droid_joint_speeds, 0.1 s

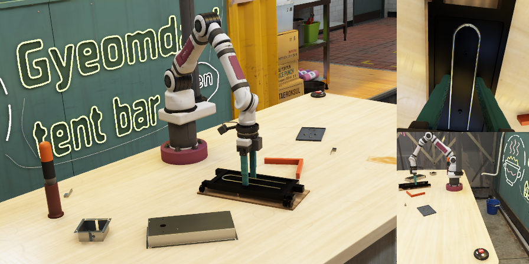R joints 11 41 104 -11 41 -39, 396 -78 45, -1 -1 -100, -30 95 0, 44. Camera 1545 -1274 748, -72 63 -31, 67 74 -7

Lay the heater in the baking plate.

[0.00, 0.03, 0.00, 0.01, -0.03, 0.01, 0.57]
